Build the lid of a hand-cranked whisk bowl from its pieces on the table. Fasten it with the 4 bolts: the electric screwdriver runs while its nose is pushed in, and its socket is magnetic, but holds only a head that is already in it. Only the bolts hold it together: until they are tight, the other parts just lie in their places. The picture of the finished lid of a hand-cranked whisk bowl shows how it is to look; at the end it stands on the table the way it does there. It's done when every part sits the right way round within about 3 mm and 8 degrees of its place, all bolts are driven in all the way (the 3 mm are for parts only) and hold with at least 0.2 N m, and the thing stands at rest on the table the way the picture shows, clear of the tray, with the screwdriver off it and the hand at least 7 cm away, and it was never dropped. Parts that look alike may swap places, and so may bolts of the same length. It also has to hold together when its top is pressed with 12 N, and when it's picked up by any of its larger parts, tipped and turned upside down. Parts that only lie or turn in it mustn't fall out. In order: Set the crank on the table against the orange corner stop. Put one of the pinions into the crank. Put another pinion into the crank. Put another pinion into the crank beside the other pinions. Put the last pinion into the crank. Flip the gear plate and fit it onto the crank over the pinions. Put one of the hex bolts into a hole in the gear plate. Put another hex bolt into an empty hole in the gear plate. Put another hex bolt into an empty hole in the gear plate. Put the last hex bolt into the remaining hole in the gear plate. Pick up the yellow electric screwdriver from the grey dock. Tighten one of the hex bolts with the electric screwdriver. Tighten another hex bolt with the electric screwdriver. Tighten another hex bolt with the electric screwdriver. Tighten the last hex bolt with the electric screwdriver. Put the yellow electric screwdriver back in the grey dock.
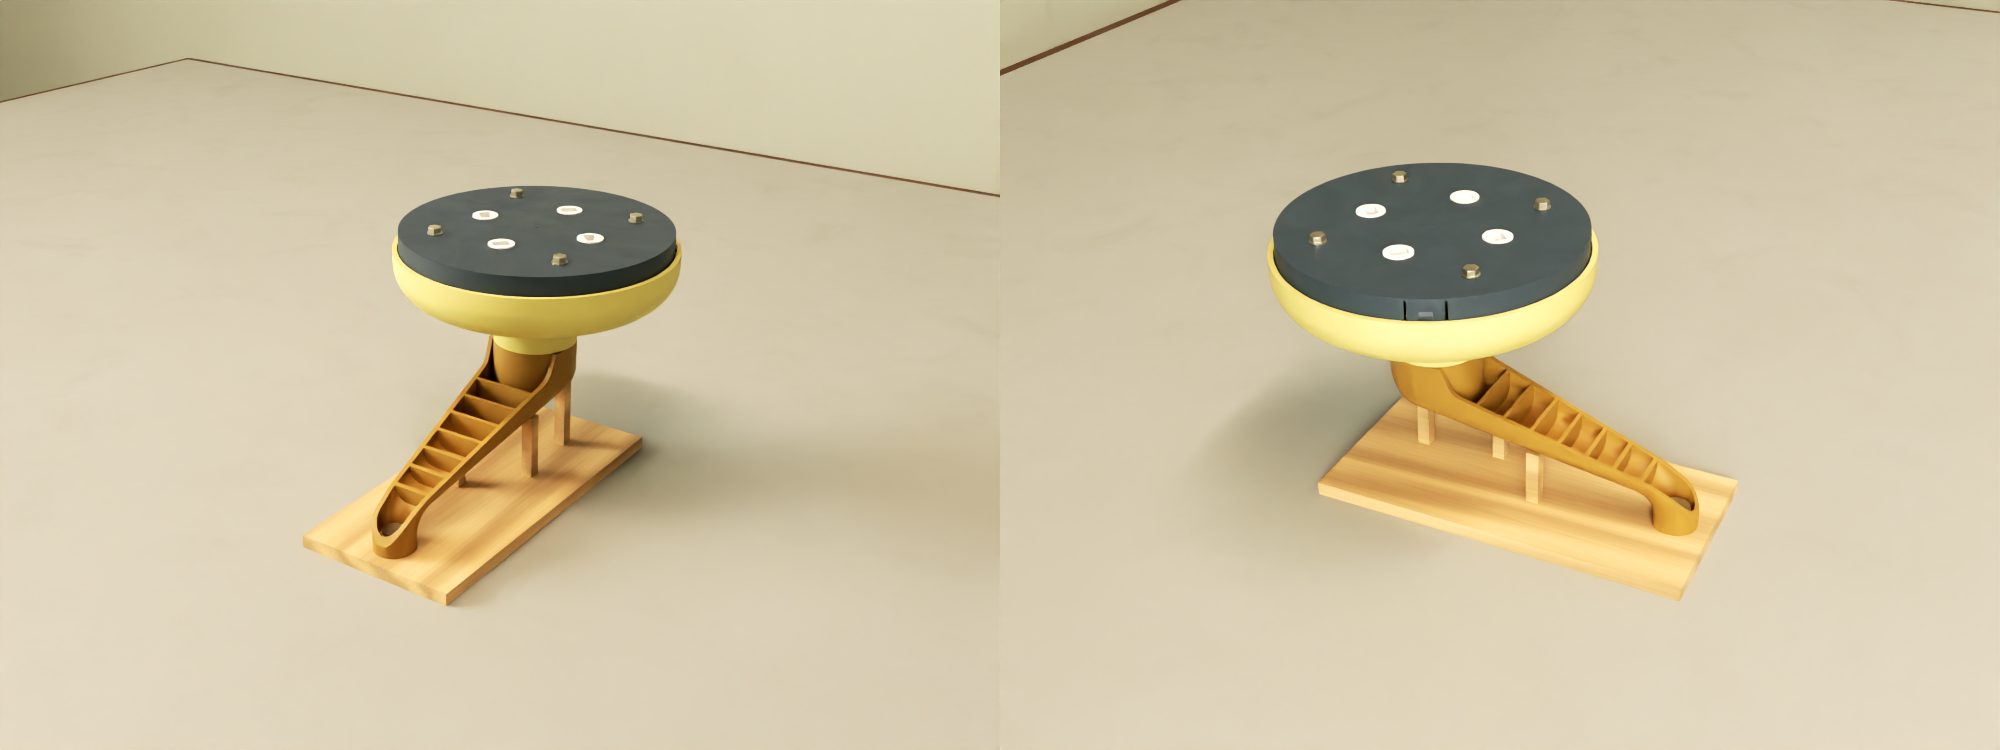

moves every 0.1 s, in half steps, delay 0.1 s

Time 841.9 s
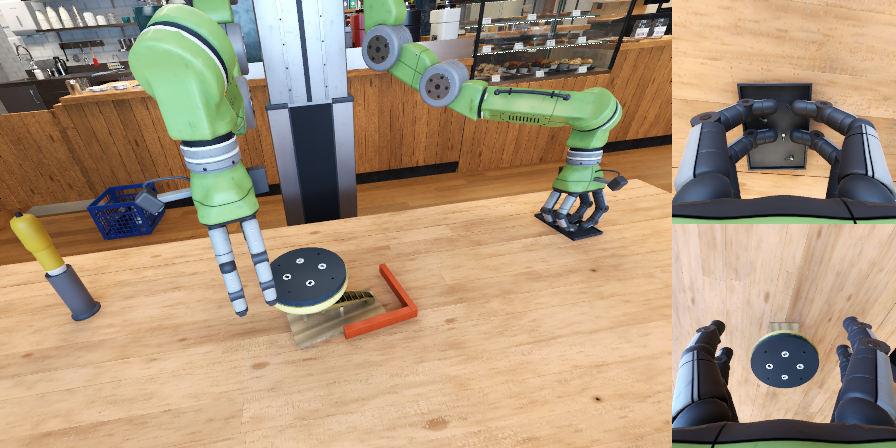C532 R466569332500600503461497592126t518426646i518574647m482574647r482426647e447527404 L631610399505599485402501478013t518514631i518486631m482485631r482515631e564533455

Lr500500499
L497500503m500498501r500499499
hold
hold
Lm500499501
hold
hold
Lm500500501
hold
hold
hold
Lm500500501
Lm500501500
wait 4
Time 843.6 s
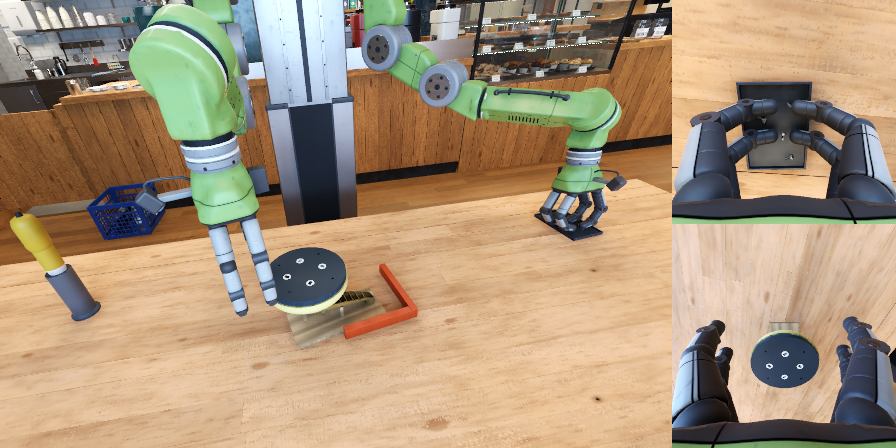C532 R466569332500600503461497592126t518426646i518574647m482574647r482426647e447527404 L631610400505599485402501478013t518514631i518486631m482486631r482514630e564533455

hold
hold
Lm500499500
hold
hold
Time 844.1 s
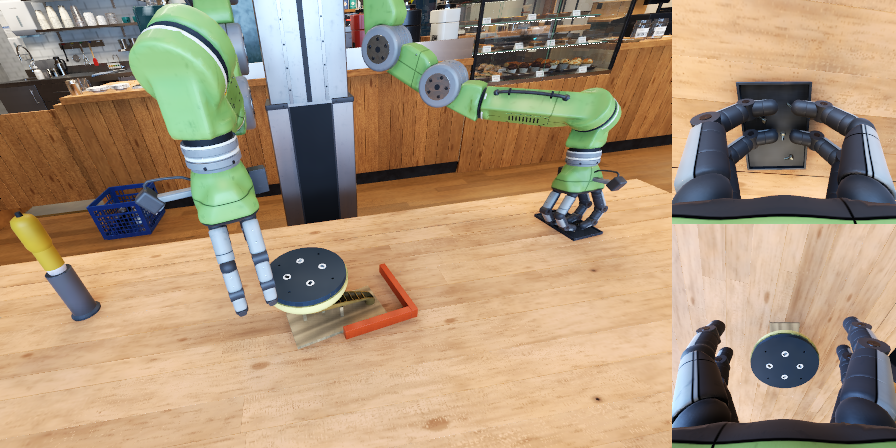C532 R466569332500600503461497592126t518426646i518574647m482574647r482426647e447527404 L631610400505599485402501478013t518514631i518486631m482486630r482514630e564533455

hold
hold
Lm500500501
Lr500500501
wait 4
L498498501
L498496501500498500500
hold
hold
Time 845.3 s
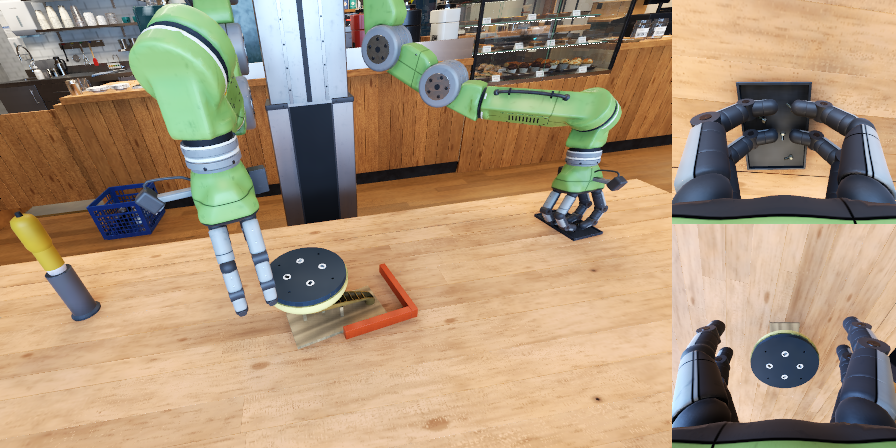C532 R466569332500600503461497592126t518426646i518574647m482574647r482426647e447527404 L631610399505599485403501478013t518514631i518486631m482486631r482514631e564533455

hold
hold
hold
hold
L499498502
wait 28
L498496501
hold
L498498501
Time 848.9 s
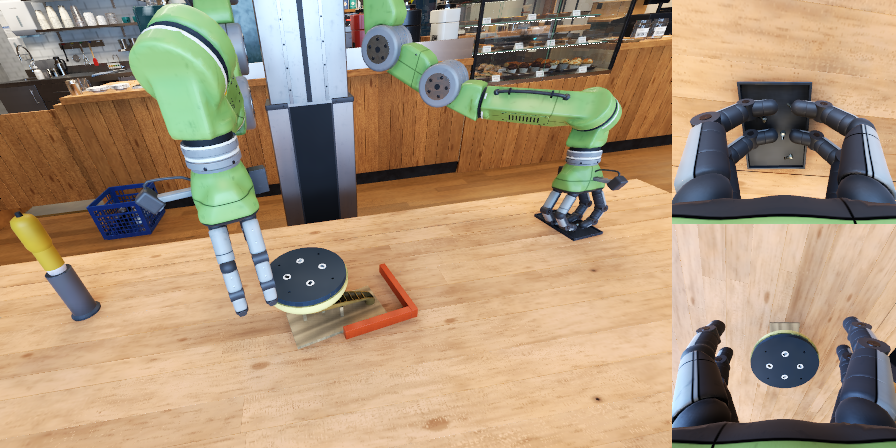C532 R466569332500600503461497592126t518426646i518574647m482574647r482426647e447527404 L631609399505599485403501477013t518514631i518486631m482486631r482514631e564533455

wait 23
Lt500497500i500502500m500503500r500497500
Lt500498499i500503499m500504498r500496498
Lt500498499i500504499m500504498r500496498
Lt500498499i500504498m500504498r500497498
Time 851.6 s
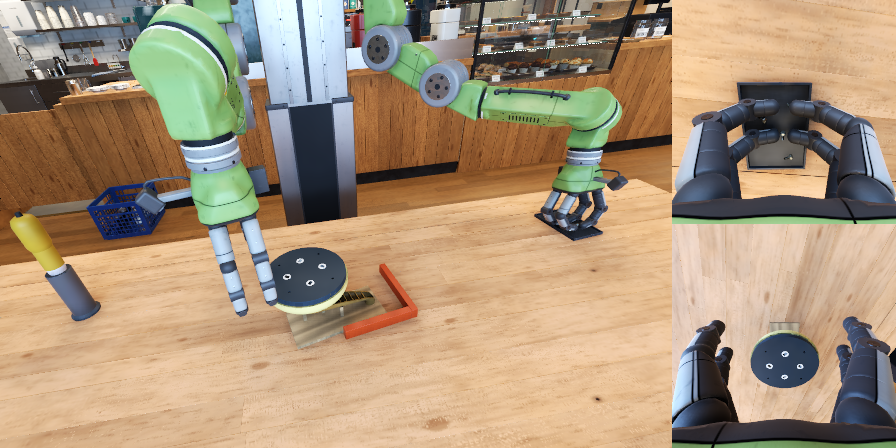C532 R466569332500600503461497592126t518426646i518574647m482574647r482426647e447527404 L631609399505599485403501477008t518512630i518488630m482489630r482511630e564533455

Li500502499m500502499
Lr500498500
Lt500499500i500501500m500501500
Lt500499500r500498500
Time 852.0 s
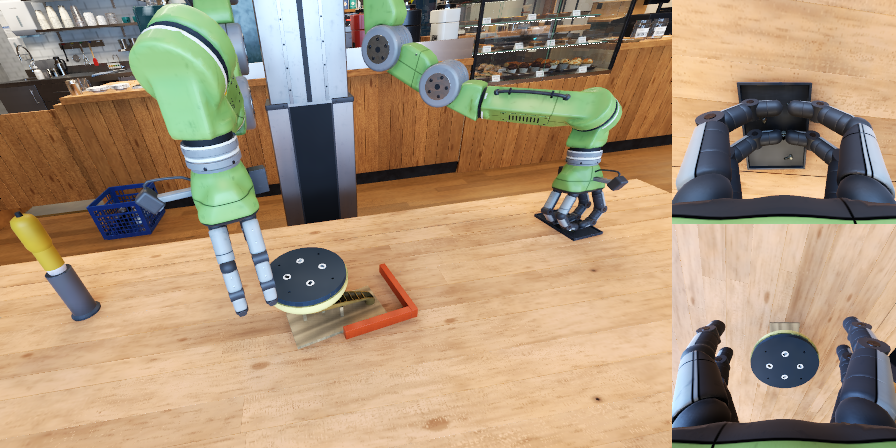C532 R466569332500600503461497592126t518426646i518574647m482574647r482426647e447527404 L631609399505599485403501477004t518511630i518490629m482491629r482509630e564533455

Lt500499500i500502500m500502500
Lt500499500r500498499
Lt500499500m500503499
Li500501500
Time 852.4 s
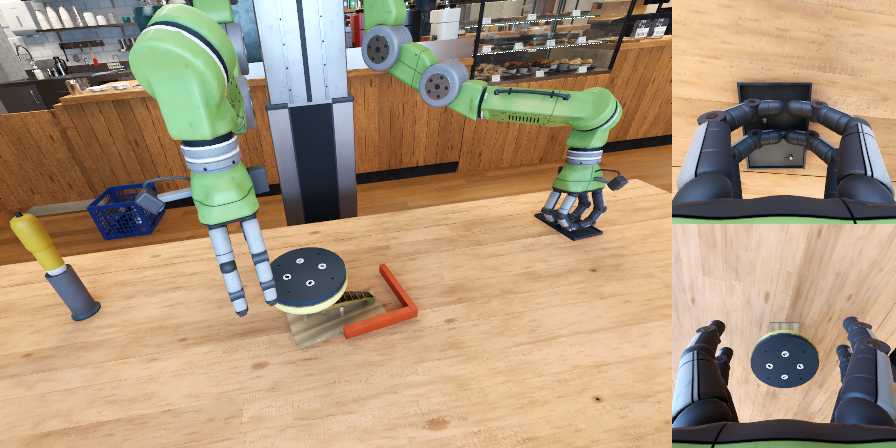C532 R466569332500600503461497592126t518426646i518574647m482574647r482426647e447527404 L631609399505599485403501477002t518510630i518492629m482491630r482509630e564533455

hold
hold
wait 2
L498500501
hold
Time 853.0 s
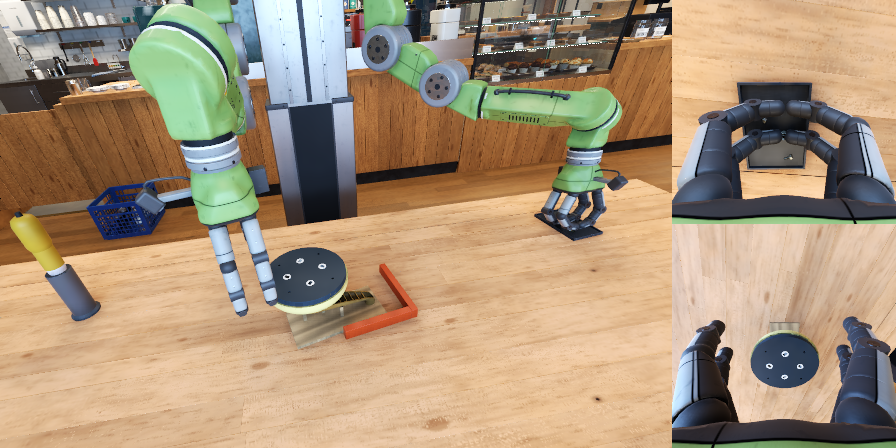C532 R466569332500600503461497592126t518426646i518574647m482574647r482426647e447527404 L631609399505599485403501477000t518509630i518493629m482491630r482509630e564533455

hold
hold
hold
hold
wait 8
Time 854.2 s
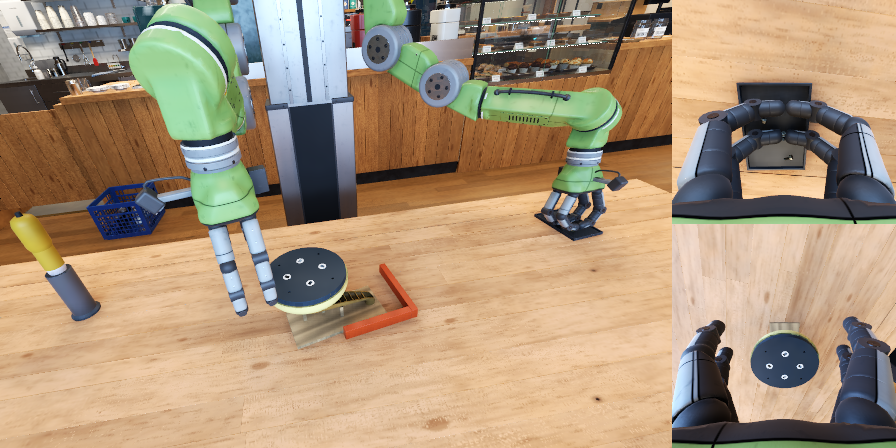C532 R466569332500600503461497592126t518426646i518574647m482574647r482426647e447527404 L631610399505599486403501477000t518509630i518493629m482491630r482509630e564533455

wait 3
L499496502
L499494502
L500490500
L498486501
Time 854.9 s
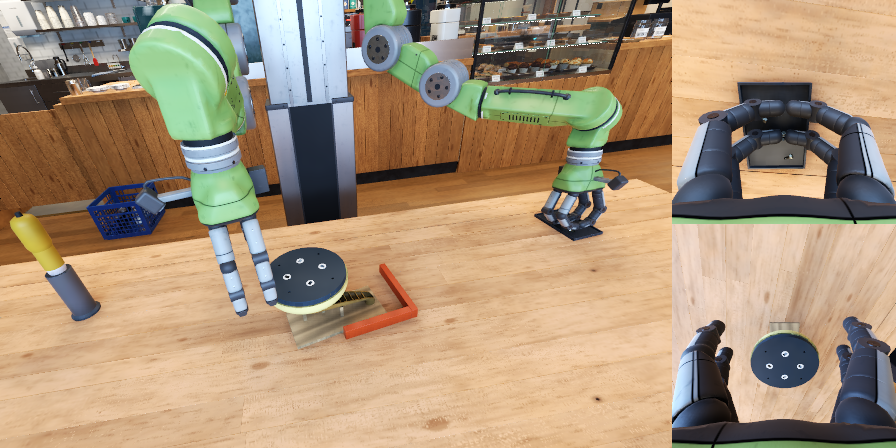C532 R466569332500600503461497592126t518426646i518574647m482574647r482426647e447527404 L631609399505599486403501477000t518509630i518493629m482491630r482509630e564533455

L498484501
L499484502
L499484502
L498490501
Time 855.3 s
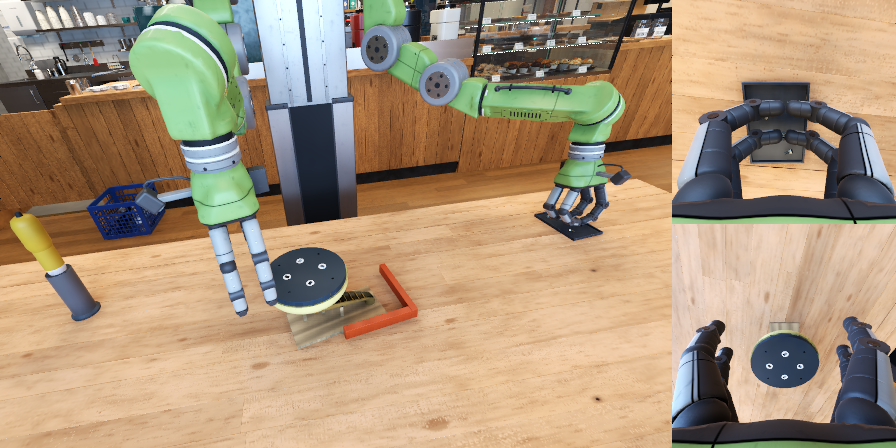C532 R466569332500600503461497592126t518426646i518574647m482574647r482426647e447527404 L631606399505599485403501477000t518509630i518493629m482491630r482509630e563532456

hold
hold
L499498502
hold
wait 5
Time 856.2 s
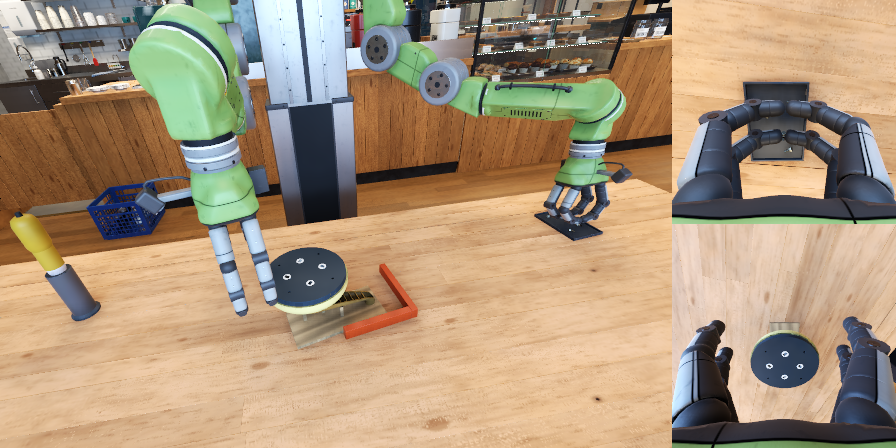C532 R466569332500600503461497592126t518426646i518574647m482574647r482426647e447527404 L631606399505599485403501477000t518509630i518493629m482491630r482509630e563532456

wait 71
L482492495496504501500
L456486483490512501500
L430480471485518500500
L414476465481522499500
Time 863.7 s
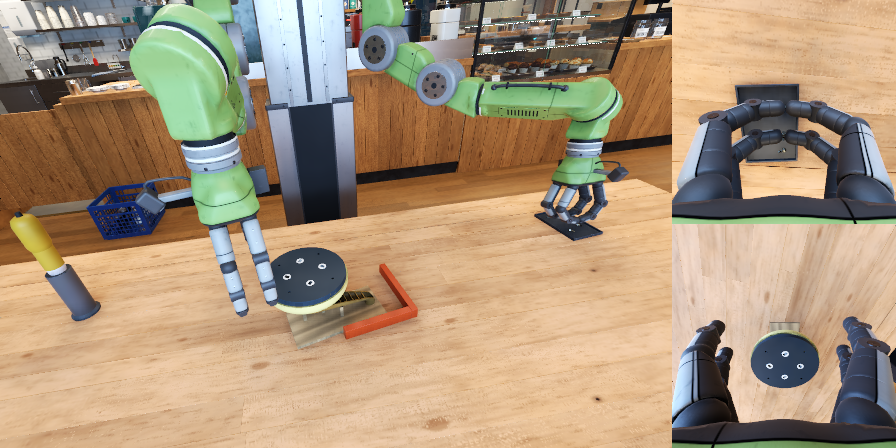C532 R466569332500600503461497592126t518426646i518574647m482574647r482426647e447527404 L625604396503598481401500483000t518509630i518493629m482491630r482509630e557534458

L407476461479524499500
L406476459478526502500
L410476458478526504500
L412478460478524504500
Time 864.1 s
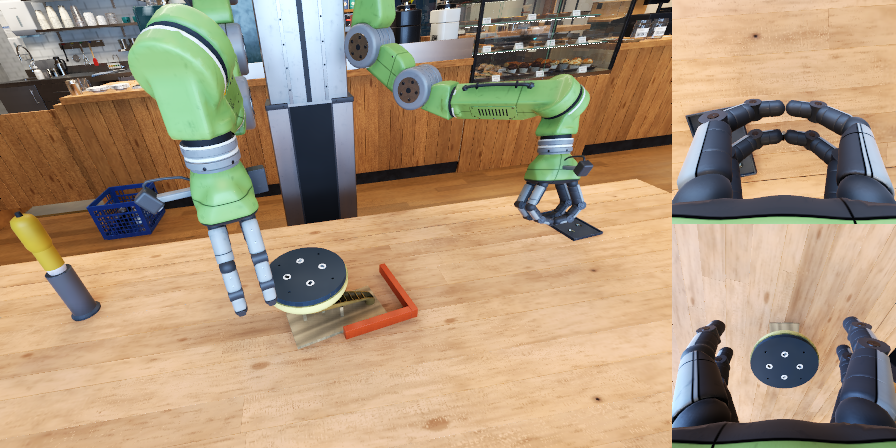C532 R466569332500600503461497592126t518426646i518574647m482574647r482426647e447527404 L607599388500595468400500499000t518509630i518493629m482491630r482509630e548535463

L410478460478524504500
L408476461479526506500
L408476459477526508500e476512513
L407478457477526508500
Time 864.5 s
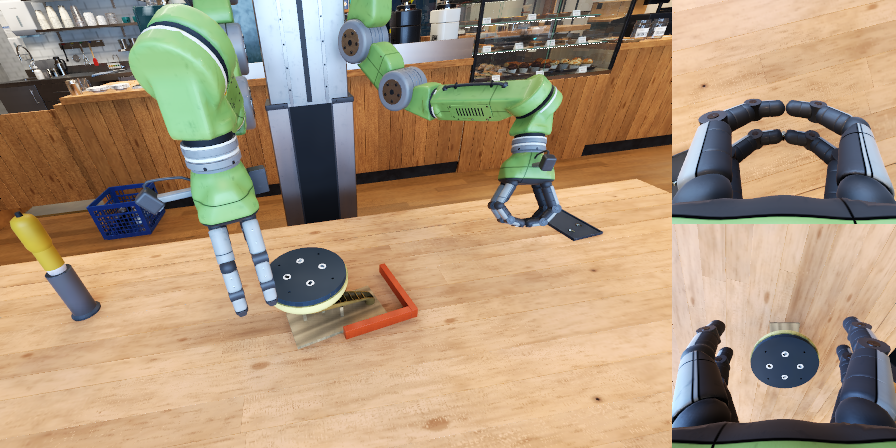C532 R466569332500600503461497592126t518426646i518574647m482574647r482426647e447528404 L584593377489588453402498519000t518509630i518493629m482491630r482509630e539537468

L408478459479524508500
L410476458479524508500
L410476460480524510500
L412470460480524510500
